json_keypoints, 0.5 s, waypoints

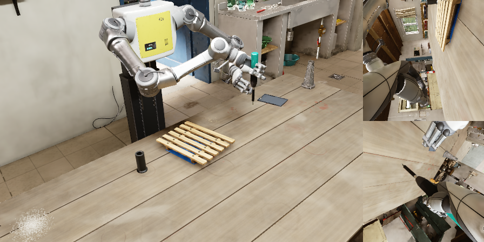R 768 121 325, 97 6 -24, -17 87 -47, 0, tips 25 83 119, 25 77 90, 6 49 77, -12 46 76. L 617 221 164, 86 23 -46, -37 90 -24, 0, tips 18 -42 121, 20 -59 122, 7 -47 77, -11 -43 69. Base. Camera 1603 -912 876, -71 50 -50, 61 79 -7
{"right": {"points": [651.6, 114.5, 354.1, 769.5, 112.7, 330.0, 766.2, 130.1, 320.6], "thumb": [25.2, 83.2, 119.5], "index": [25.1, 77.3, 89.8], "middle": [5.6, 48.7, 77.2], "ring": [-12.4, 45.7, 76.3]}, "left": {"points": [514.5, 194.2, 219.7, 613.7, 230.4, 161.7, 621.0, 212.5, 166.5], "thumb": [18.5, -42.5, 120.8], "index": [19.9, -58.9, 122.1], "middle": [6.8, -46.9, 77.4], "ring": [-10.9, -43.3, 69.0]}, "base": [0.0, 0.0, 0.000]}

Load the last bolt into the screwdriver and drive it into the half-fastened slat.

{"right": {"points": [631.2, 27.8, 320.2, 747.2, 47.9, 294.6, 740.5, 64.3, 285.2], "thumb": [28.2, 95.9, 109.0], "index": [25.1, 74.5, 87.2], "middle": [5.9, 48.7, 73.8], "ring": [-12.5, 46.5, 73.1]}, "left": {"points": [500.6, 261.0, 221.3, 563.6, 309.5, 130.9, 578.9, 298.8, 138.0], "thumb": [17.7, -39.3, 122.1], "index": [19.2, -62.3, 123.7], "middle": [6.6, -47.0, 80.2], "ring": [-10.9, -43.3, 70.9]}, "base": [0.0, -0.1, 0.000]}
